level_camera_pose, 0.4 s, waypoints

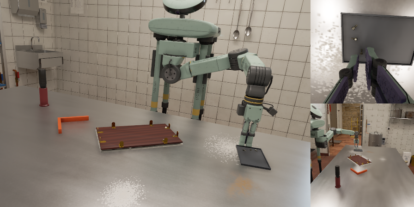R 368 356 788, 0 100 0, -16 0 -99, 11. Base. Camera 403, 2 29 96, 100 -8 0
R592589447500600500484500401011 B500500500

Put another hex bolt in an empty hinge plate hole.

R594596447500600500481500402011
